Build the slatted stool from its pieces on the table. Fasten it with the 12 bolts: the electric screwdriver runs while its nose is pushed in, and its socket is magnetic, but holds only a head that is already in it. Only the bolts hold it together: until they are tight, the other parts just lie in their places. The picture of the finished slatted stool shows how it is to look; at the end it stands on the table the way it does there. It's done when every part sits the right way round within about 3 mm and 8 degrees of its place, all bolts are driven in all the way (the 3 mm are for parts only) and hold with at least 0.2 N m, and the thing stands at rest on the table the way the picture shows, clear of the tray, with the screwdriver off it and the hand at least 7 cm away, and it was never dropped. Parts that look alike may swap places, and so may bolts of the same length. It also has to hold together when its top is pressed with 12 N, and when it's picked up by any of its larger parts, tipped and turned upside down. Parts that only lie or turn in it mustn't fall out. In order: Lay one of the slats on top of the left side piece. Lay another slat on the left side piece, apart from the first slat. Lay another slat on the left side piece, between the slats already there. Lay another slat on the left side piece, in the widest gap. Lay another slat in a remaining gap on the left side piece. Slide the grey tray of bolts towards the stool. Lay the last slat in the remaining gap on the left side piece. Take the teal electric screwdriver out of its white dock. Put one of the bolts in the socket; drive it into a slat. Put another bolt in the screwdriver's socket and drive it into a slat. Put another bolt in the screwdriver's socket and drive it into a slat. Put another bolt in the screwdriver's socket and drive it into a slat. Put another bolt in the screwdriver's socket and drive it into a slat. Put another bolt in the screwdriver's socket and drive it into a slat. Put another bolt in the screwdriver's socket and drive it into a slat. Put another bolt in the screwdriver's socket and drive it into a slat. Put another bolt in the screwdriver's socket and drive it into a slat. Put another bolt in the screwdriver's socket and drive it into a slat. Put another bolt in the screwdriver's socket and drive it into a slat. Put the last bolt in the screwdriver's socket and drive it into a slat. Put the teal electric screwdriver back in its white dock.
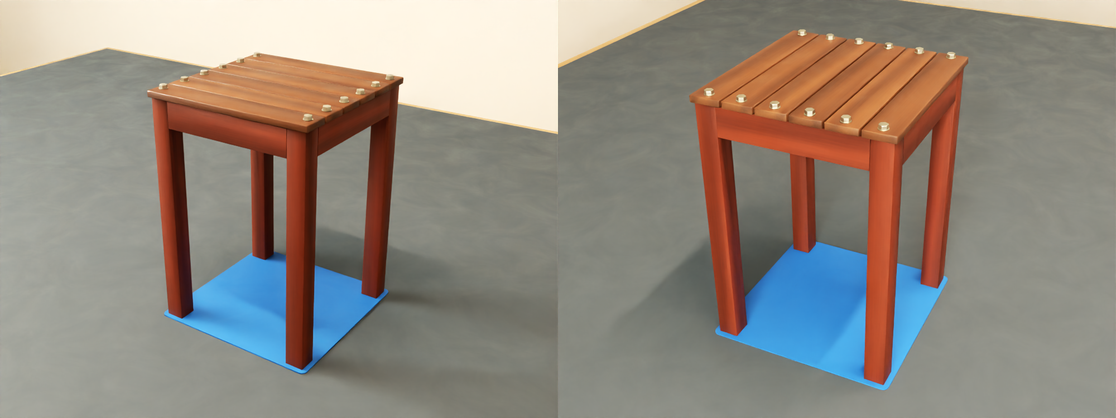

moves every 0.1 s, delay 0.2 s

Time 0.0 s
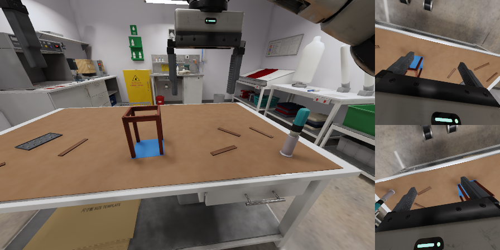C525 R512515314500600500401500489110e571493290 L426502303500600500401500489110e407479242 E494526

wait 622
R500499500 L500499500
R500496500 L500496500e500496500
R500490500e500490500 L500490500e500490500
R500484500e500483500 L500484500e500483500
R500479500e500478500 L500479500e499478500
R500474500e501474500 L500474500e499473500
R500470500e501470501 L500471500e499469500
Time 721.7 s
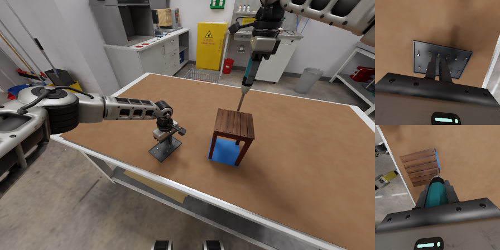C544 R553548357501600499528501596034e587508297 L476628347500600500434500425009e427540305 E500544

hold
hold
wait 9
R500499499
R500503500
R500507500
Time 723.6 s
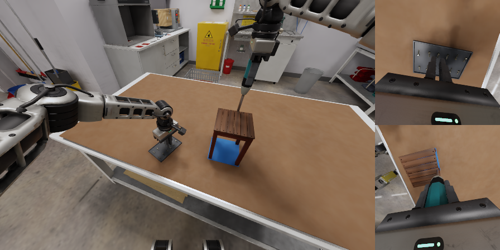C544 R553549357501600499528501596034e588508297 L476627347500600500434500425009e427539305 E500544

hold
hold
hold
hold
hold
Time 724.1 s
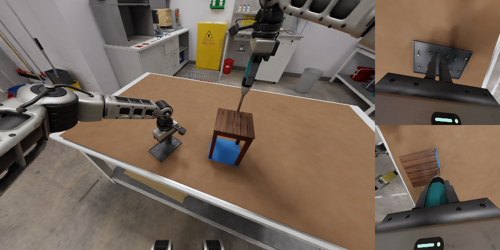C544 R553549357501600499528501596034e588508297 L476627347500600500434500425009e427539305 E500544

hold
hold
hold
hold
hold
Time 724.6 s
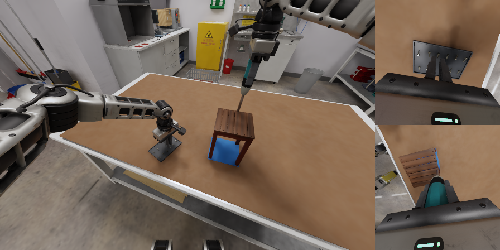C544 R553549357501600499528501596034e588508297 L476627347500600500434500425009e427539305 E500544

hold
hold
hold
hold
hold
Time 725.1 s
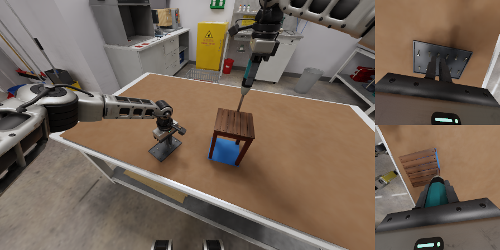C544 R553549357501600499528501596034e588508297 L476627347500600500434500425009e427539305 E500544

hold
hold
hold
hold
hold
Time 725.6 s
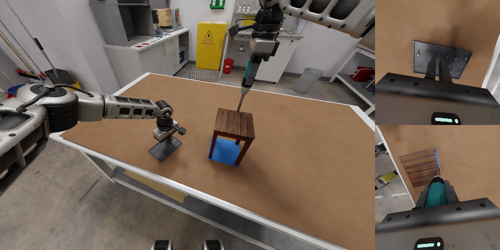C544 R553549357501600499528501596034e588508297 L476627347500600500434500425009e427539305 E500544

hold
hold
hold
hold
hold
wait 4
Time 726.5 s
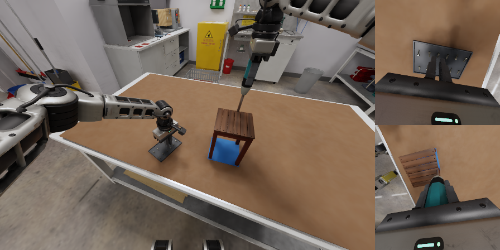C544 R553549357501600499528501596034e588508297 L476627347500600500434500425009e427539305 E500544

hold
hold
hold
hold
hold
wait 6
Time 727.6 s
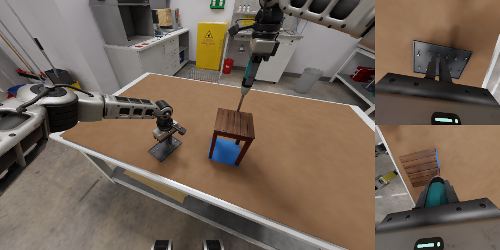C544 R553549357501600499528501596034e588508297 L476627347500600500434500425009e427539305 E500544

hold
hold
hold
hold
hold
hold
